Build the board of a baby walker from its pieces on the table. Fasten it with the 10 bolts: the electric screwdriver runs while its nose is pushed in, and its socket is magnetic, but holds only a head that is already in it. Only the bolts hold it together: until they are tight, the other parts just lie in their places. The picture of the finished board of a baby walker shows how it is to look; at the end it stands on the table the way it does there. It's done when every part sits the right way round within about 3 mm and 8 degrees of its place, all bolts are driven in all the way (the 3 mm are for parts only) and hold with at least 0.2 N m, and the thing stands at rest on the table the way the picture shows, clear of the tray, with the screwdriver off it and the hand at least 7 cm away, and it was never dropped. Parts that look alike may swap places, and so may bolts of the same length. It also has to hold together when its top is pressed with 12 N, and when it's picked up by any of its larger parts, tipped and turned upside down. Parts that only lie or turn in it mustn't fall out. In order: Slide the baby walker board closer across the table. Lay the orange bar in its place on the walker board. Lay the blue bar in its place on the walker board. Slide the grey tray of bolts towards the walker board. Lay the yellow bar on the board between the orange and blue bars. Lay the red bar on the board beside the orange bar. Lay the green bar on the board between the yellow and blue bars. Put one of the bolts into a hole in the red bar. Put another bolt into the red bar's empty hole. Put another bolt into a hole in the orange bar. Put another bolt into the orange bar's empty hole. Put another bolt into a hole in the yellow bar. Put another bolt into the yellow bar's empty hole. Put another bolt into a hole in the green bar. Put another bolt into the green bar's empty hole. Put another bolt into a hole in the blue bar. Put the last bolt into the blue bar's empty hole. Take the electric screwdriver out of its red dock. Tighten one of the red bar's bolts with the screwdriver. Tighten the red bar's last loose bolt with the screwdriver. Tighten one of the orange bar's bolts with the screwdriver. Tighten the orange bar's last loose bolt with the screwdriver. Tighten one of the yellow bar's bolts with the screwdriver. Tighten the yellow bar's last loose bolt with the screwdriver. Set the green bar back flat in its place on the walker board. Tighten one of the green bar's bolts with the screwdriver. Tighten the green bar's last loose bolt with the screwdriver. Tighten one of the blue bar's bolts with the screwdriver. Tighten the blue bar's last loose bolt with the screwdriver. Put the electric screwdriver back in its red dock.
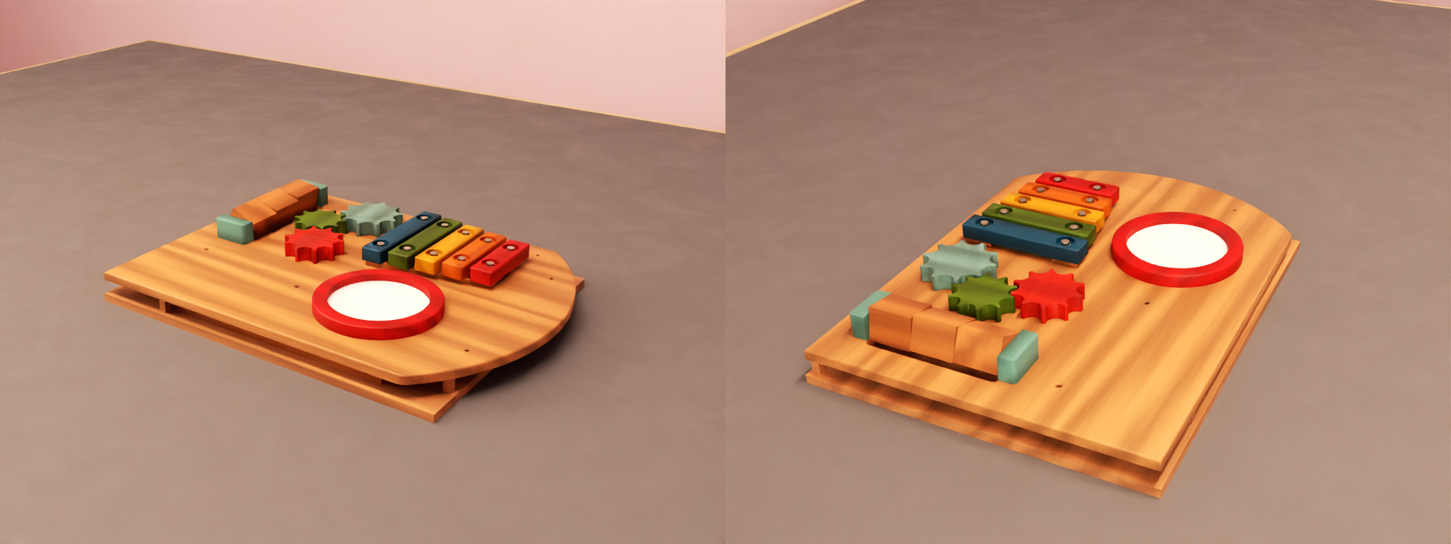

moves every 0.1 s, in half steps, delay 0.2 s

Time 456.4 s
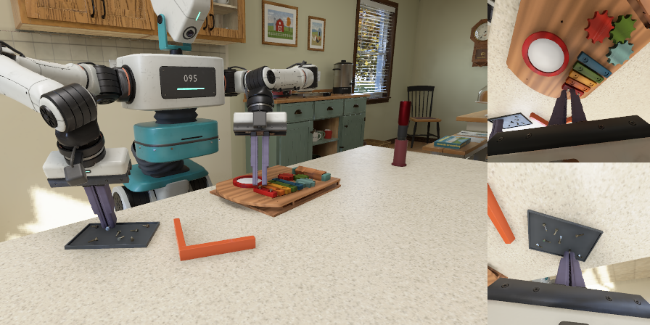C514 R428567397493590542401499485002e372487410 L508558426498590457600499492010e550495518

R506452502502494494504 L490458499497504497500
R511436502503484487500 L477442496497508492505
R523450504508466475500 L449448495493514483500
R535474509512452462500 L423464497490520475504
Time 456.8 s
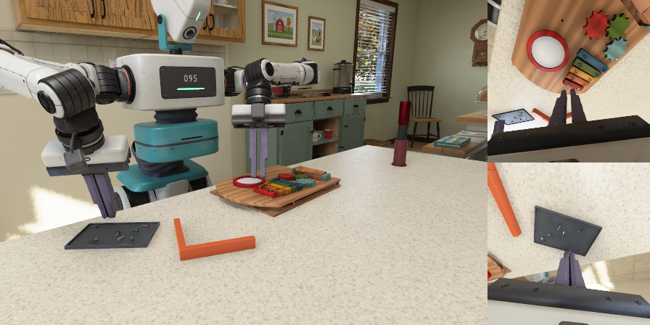C514 R430557397496590543403507477002e371485411 L504548425500589455599494488010e549491517

R539490513511446457500 L419474498491522471500
R541490514510444453500 L423474499492522472500
R541490514508446451500 L438478498493518478500
R540490511505448451500e510508495 L452482498493512483500
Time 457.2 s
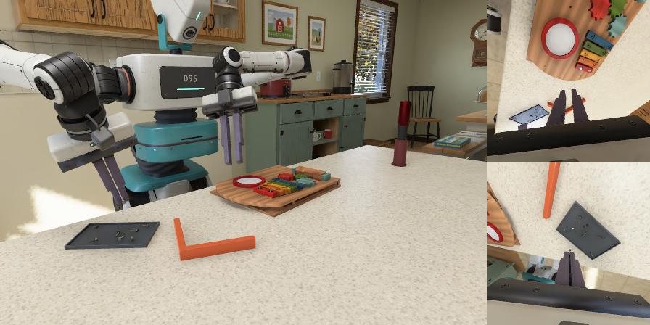C514 R437554400504587550424535446002e373487410 L488543425509585449593475474014e540482508

R540490511504448450500 L467488498496508489500
R539490513504448447500 L480492498498506493500
R538492512502450446500 L492496501
R539492510499450446500 L497498500
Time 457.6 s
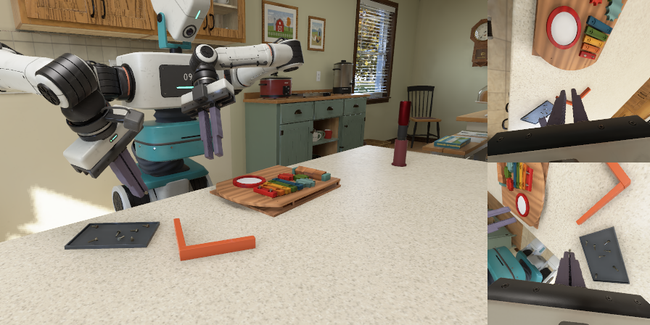C514 R446552402515581557469558425002e376490409 L481540425513583445588465469014e534478504

R540492509496452444500
R539490507496454444500
R539488507495456442500
R540488509492456442500
